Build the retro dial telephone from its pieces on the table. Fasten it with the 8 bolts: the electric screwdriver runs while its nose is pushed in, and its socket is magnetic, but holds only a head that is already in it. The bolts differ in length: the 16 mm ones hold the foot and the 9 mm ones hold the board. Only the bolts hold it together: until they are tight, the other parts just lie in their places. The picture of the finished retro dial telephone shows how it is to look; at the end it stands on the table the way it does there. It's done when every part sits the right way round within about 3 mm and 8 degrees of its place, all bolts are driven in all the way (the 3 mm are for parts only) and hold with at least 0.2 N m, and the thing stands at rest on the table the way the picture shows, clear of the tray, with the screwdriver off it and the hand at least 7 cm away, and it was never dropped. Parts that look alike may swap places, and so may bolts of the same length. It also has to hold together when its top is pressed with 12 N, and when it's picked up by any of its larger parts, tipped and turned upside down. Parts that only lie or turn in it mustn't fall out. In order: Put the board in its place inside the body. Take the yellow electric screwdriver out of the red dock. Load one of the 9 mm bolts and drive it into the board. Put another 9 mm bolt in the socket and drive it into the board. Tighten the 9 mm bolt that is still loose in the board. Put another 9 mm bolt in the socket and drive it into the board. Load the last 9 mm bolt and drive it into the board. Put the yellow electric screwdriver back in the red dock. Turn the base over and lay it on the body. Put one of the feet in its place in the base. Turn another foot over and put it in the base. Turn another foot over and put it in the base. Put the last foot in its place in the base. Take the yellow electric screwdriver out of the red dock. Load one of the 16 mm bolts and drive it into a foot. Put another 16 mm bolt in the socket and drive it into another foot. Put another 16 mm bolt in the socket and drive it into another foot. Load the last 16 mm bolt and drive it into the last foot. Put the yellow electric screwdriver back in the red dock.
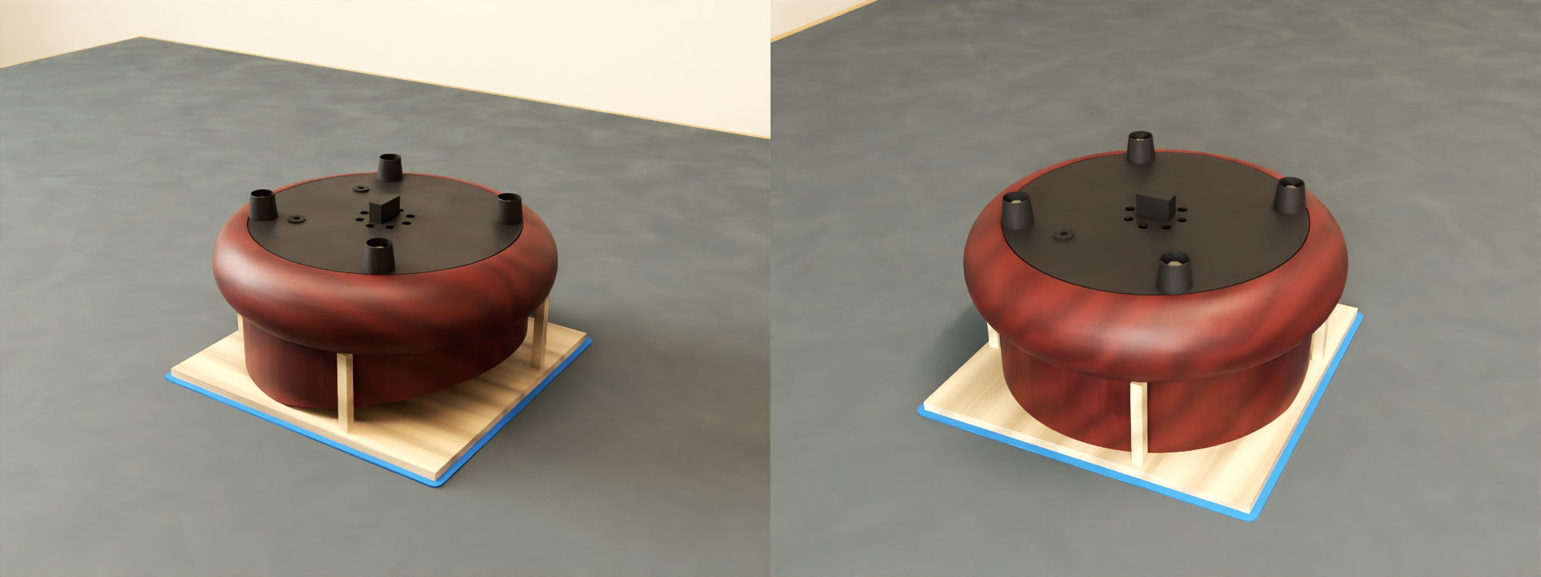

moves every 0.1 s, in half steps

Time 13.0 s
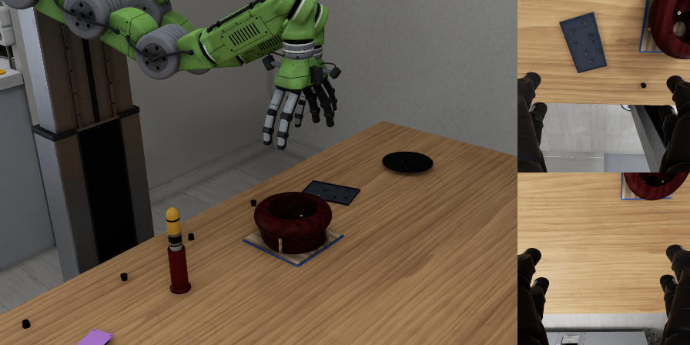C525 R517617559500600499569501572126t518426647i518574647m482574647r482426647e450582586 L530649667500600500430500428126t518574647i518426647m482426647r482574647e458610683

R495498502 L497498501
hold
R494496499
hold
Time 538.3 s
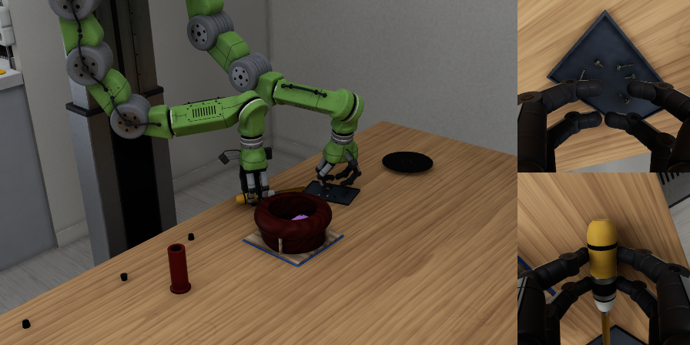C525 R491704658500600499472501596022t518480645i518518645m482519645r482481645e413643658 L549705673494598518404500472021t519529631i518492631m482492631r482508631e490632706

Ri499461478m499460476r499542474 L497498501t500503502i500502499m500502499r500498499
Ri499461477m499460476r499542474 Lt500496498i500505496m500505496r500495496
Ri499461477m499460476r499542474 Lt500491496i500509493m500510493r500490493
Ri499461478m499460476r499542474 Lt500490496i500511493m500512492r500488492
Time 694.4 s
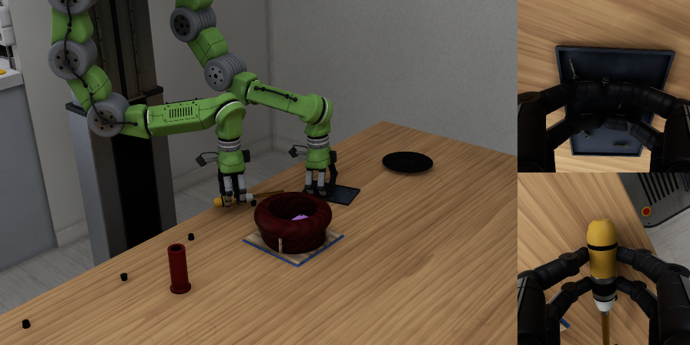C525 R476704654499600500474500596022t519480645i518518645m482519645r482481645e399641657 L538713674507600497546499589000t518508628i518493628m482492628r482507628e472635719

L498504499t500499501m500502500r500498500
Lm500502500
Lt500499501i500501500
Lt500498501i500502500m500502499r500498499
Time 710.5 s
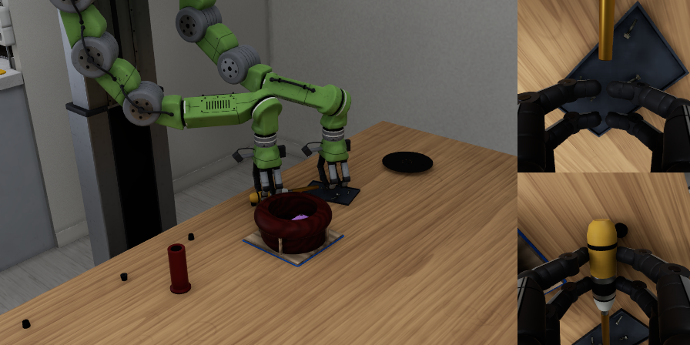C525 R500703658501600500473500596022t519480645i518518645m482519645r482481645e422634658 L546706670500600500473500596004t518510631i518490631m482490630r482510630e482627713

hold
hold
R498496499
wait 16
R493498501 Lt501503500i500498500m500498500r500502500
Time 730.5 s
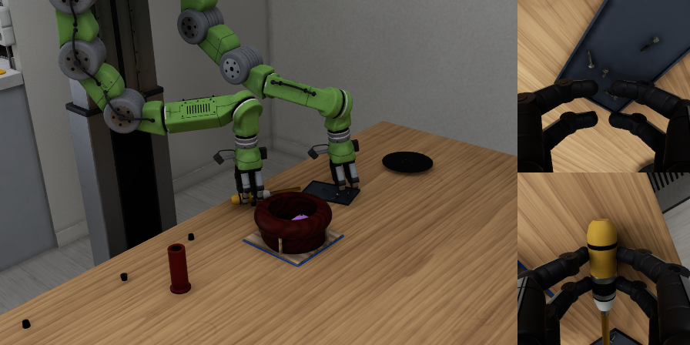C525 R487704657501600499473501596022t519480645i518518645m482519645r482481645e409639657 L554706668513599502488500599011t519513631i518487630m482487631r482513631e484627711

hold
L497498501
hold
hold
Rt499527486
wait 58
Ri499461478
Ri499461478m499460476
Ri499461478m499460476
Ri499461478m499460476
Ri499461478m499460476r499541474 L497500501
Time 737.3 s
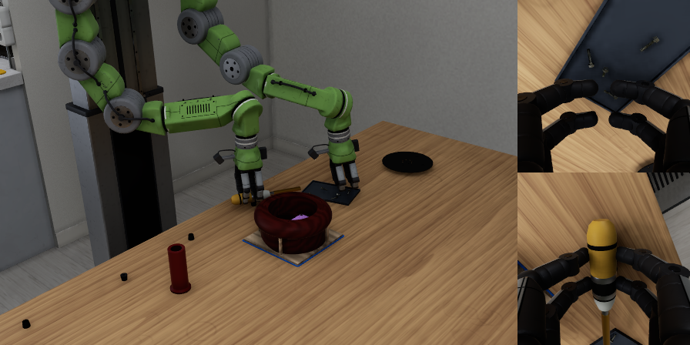C525 R487704657501600499473501596022t518480645i518518645m482519645r482481645e409639657 L554706668513599502487500599011t519513631i518487630m482487631r482513631e484627711

Ri499461478m499460476r499541474 L497508501
Ri499461478m499460476r499541474 L498518499500502500500
Ri499461478m499460476r499541474 L498522499
Ri499461478m499460476r499541474 L497522501
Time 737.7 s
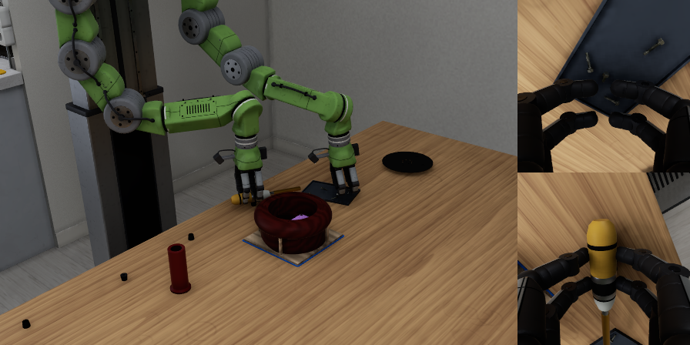C525 R487704657501600499473501596022t518480645i518518645m482519645r482481645e409639658 L554710668513599502488500599011t519513631i518487630m482487631r482513631e485628710

Ri499461478m499460476r499541474 L498516499
Rt501528487i499461478m499460476r499541474 L497508501
Ri499461478m499460476r499541474
Ri499461478m499460476r499542474
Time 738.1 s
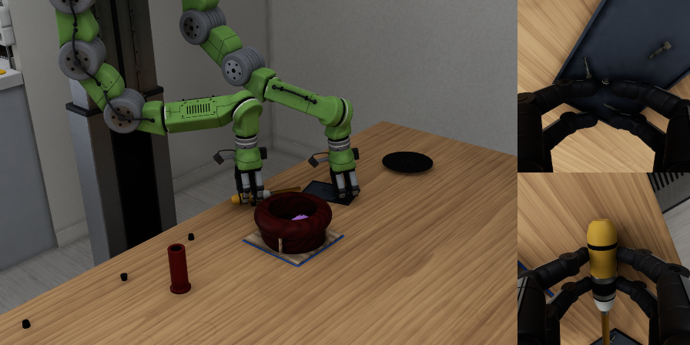C525 R487704657501600499473501596022t519480645i518518645m482519645r482481645e409639658 L554712668513599502488500599011t519513631i518487630m482487631r482513630e485628710

Ri499461478m499460476r499542474
Ri499461478m499460476r499542474
Ri499461478m499460476r499542474
Ri499461478m499460476r499542474
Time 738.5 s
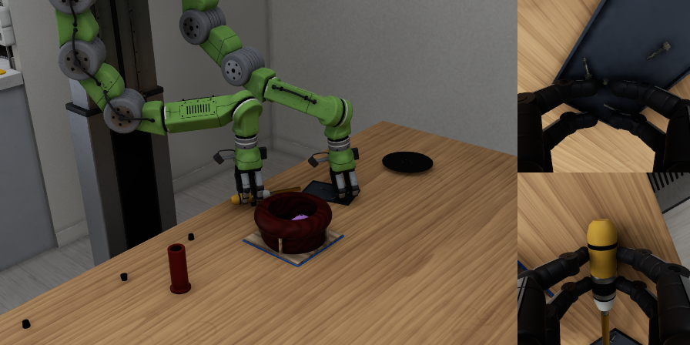C525 R487704657501600499473501596022t519480645i518518645m482519645r482481645e409639657 L554712669513599502488500599011t519513631i518487630m482487631r482513630e485628710

Ri499461478m499460476r499542474
Ri499461478m499460476r499542474 Lr500501501
Rt500527486i499461478m499460476r499542474
Ri499461478m499460476r499542474 L498500499
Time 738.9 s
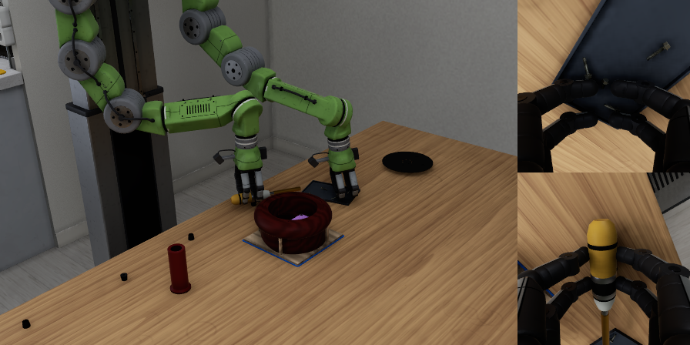C525 R487704657501600499473501596022t519480645i518518645m482519645r482481645e409639657 L554712669513599502488500599011t519514631i518487630m482487631r482513630e485628710

Ri499461478m499460476r499542474 L498502499
Ri499461478m499460476r499542474 L497504501
Ri499461478m499460476r499542474 L497504501
Ri499461478m499460476r499542474 L497506501
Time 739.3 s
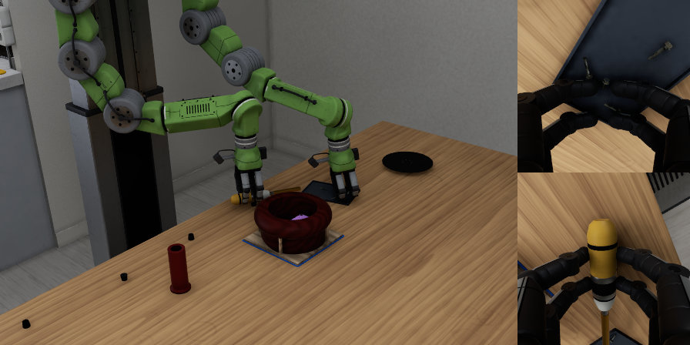C525 R487704657501600499473501596022t519480645i518518645m482519645r482481645e409639658 L554712668513599502488500599011t519514631i518487630m482487631r482513629e485628710

Ri499461478m499460476r499542474 Lr500502502
Ri499461478m499460476r499542474 Lt500499500i500501500m500501500r500501502
Ri499461478m499460476 Lt500497499i500504499m500504498r500496498
Ri499461478 L497504501i500505498m500506497r500494497
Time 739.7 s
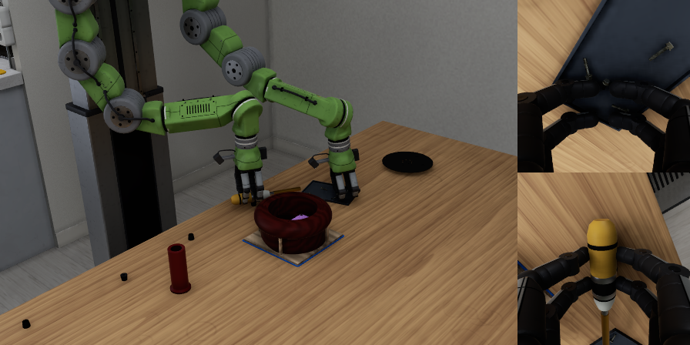C525 R487704657501600499473501596022t519480645i518518645m482519645r482481645e409639657 L554713668513599502488500599007t519511629i518489629m482489630r482512630e485628710

Ri499461478 L497504501t500497499
L497504501i500503499m500503499
Lt500499501
L497504501t500500501i500499501m500499501r500501500
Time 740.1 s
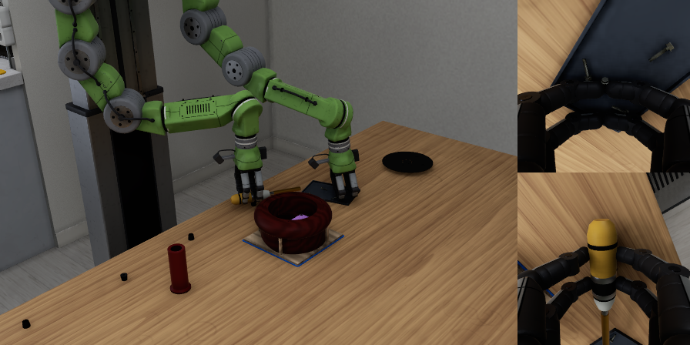C525 R487704657501600499473501596022t519480645i518518645m482519645r482481645e409639657 L554713668513599502488500599001t519509628i518492628m482492628r482508628e486628709

Lt500501502i500498502r500501501
Lt500502502m500498501r500502501
L498506499i500497502m500498501
Lt500500501i500500501m500501500r500499500
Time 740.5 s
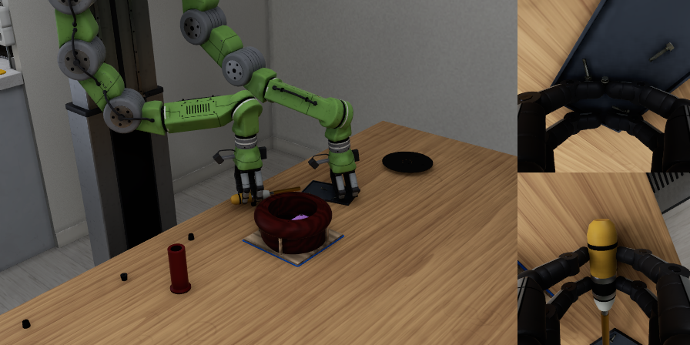C525 R487704657501600499473501596022t519480645i518518645m482519645r482481645e409639657 L554713668513599502488500599001t519509628i518493628m482491629r482510629e486628709

Lt500499501i500501501m500503499r500497499
L497504501
Lt500499501i500502500m500503499
L497506501t500499501r500498499
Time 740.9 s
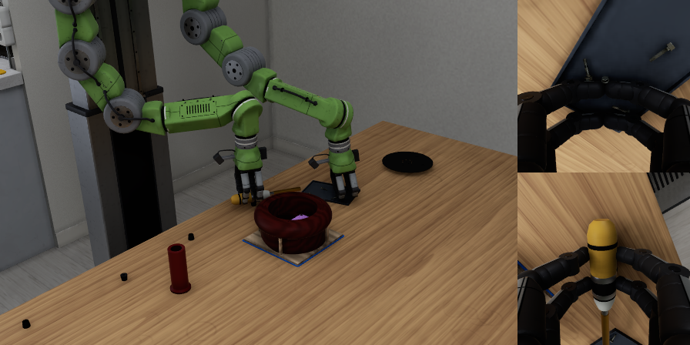C525 R487704657501600499473501596022t519480645i518518645m482519645r482481645e409639657 L554713668512599502488500599000t519508628i518493628m482493628r482508629e486628709

hold
hold
Lt500499501
hold
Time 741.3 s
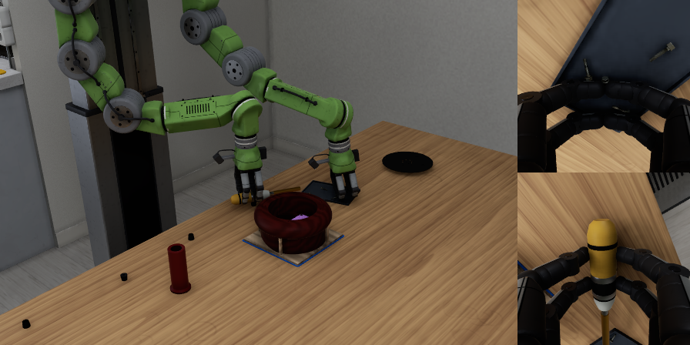C525 R487704657501600499473501596022t519480645i518518645m482519645r482481645e409639657 L554713668512599502488500599000t519508628i518493628m482493628r482507628e486628709

hold
hold
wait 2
Le501488498
Re500500500
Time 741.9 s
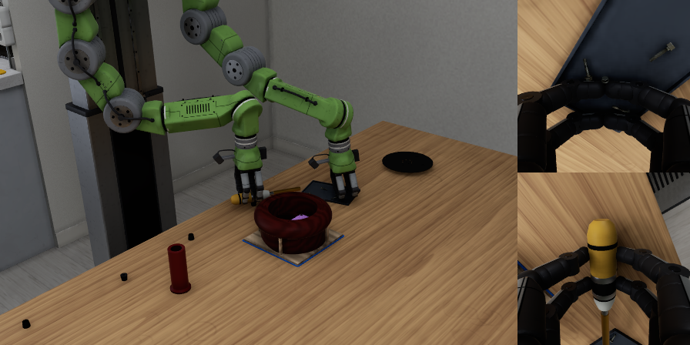C525 R487704657501600499473501596022t519480645i518519645m482519645r482481645e409638657 L554713668512599502488500599000t519508628i518493628m482493628r482507628e486627709

Le500496500
Lt500499501m500502500
Li500502500
Lt500497500i500505499m500504498r500495498
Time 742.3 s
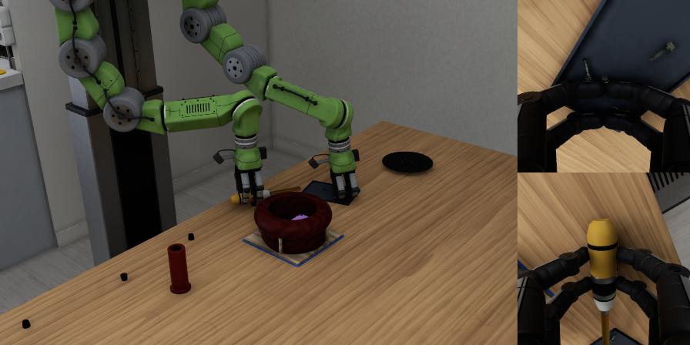C525 R487704657501600499473501596022t519480645i518519645m482519645r482481645e410638657 L554713668513599502488500599000t519508628i518493628m482494629r482507628e486626709

Lt500494498i500509496m500508495r500491495
L497506501i500510495m500509494r500490494
L497506501t500493497i500511495
Lm500510495
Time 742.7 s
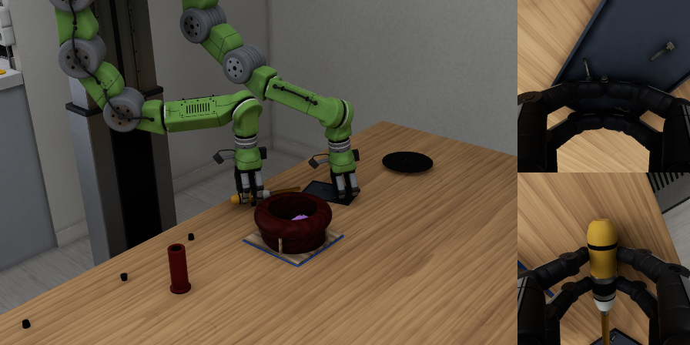C525 R487704657501600499473501596022t519480645i518519645m482519645r482481645e409638657 L554713668513599502488500599000t519507628i518494628m482495628r482506628e486626709

Lm500509495r500491495
hold
L497506501
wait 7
L497504501
L497500501
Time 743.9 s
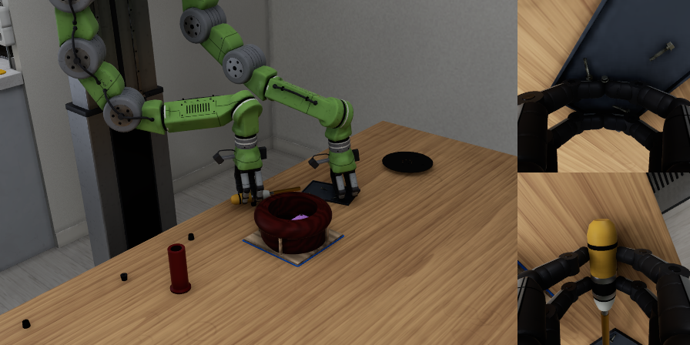C525 R487704657501600499473501596022t519480645i518519645m482519645r482481645e409638657 L554713668512599501488500599000t519507629i518494629m482495628r482506628e486626709

L497492501
R500498500t499527487 L498484499i500511493
R504496502 L498476499
R512496503 L495474502500498500500
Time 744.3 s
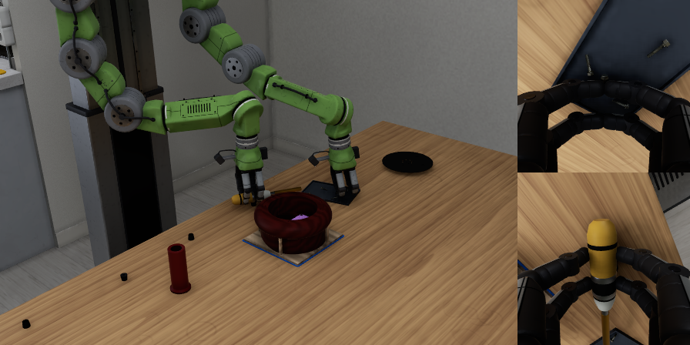C525 R488704657501600499473501596022t518480645i518518645m482519645r482481645e410638657 L554710668513599502488500599000t519507629i518494630m482495628r482506628e485626710

R524494504 L491476509498494504500
R537494506 L486484518498490510500
R544496509 L481492522496484514500
R547496508 L479498523498482514500
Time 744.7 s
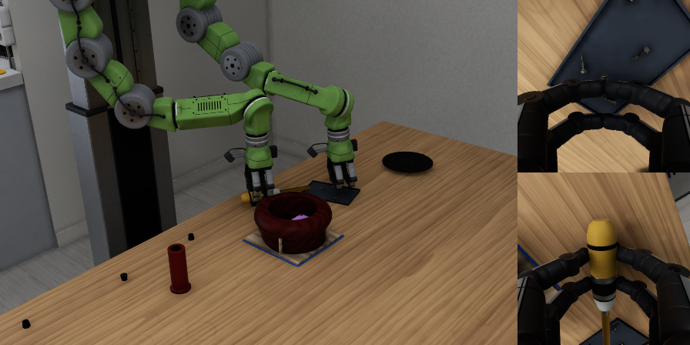C525 R496703658500600499473501596022t518480645i518518645m482519645r482481645e418636658 L552707671507600500480501598000t519507629i518494630m482495628r482506628e484625712

R545494507 L480500520500486511500
R537494506 L485498513499492508500
R527494503 L490498507
R514496502
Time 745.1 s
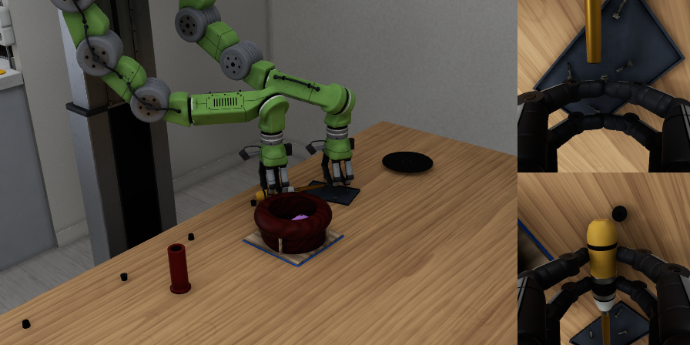C525 R505703659500600499473501596022t518480645i518518645m482519645r482481645e427632658 L549707674500600500474500596000t519507629i518494630m482495628r482506628e484625713

hold
R500496500
hold
Li500511492
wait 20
Li500512491
hold
hold
Ri499461478
Ri499461478m499460476
Ri499461478m499460476
Ri499461478m499460476 Lt500494497
Rt501527487i499461478m499460476
Ri499461478m499460476r499541474
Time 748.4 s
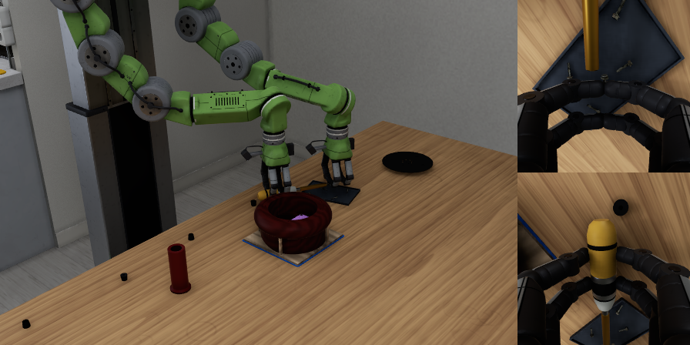C525 R506703659501600499473501596022t519480645i518518645m482519645r482481645e428632658 L549707674500600500474500596000t519507629i518494630m482495628r482506628e484625713

Ri499461478m499460476
Ri499461478m499460476r499542474
Ri499461478m499460476r499542474
Ri499461478m499460476r499542474
Ri499461478m499460476r499542474
Rm499460476r499542474
Rm499460476r499542474
Rm499460476
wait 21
Li500512490
hold
hold
hold
hold
hold
hold
hold
hold
Lt500495497
hold
hold
hold
hold
hold
hold
hold
hold
hold
L498498499t500495498
Rt499527487 L499496493
L497492488
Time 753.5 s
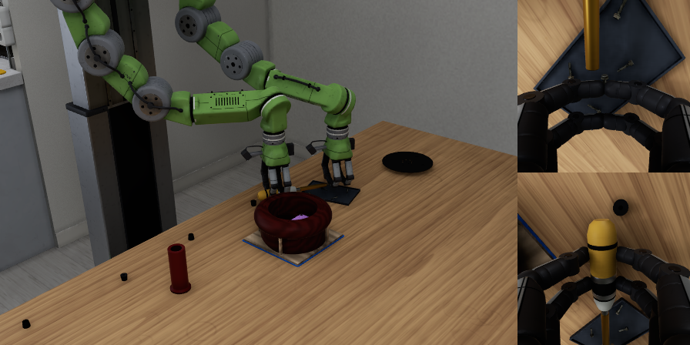C525 R506703660501600499473501596022t519480645i518518645m482519645r482481645e428632658 L549707674500600500474500596000t519507629i518494629m482495628r482506628e484624713

L495492487
L496494489
L496496494
L495498498
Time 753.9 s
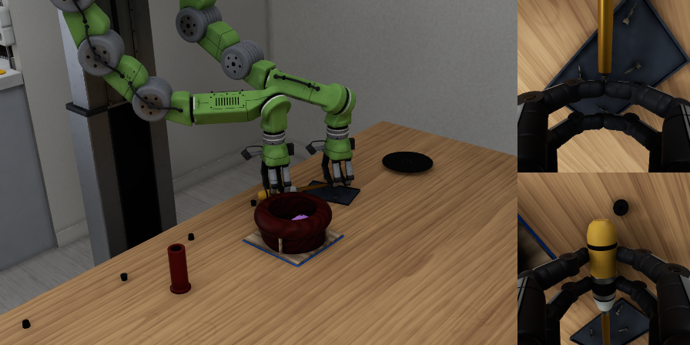C525 R506703659501600499473501596022t518480645i518518645m482519645r482481645e428632658 L549706672500600500474500596000t519507629i518494629m482495628r482506628e485624712

L492500499
L492498499
L492498499
L490498498
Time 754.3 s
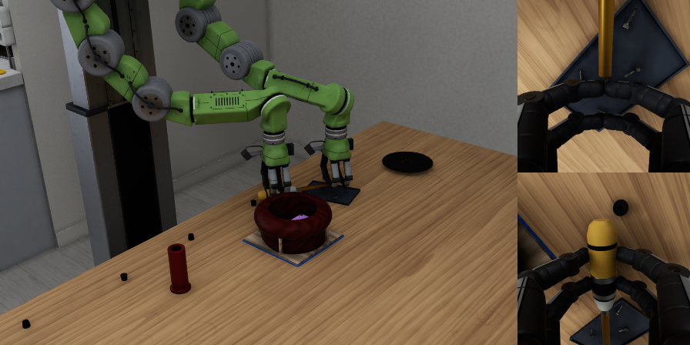C525 R505703659501600499473501596022t518480645i518518645m482519645r482481645e428632658 L547706671500600500474500596000t519507629i518494629m482495628r482506628e484624712

L490498498
L490498498
L487500499i500513490
L487500499
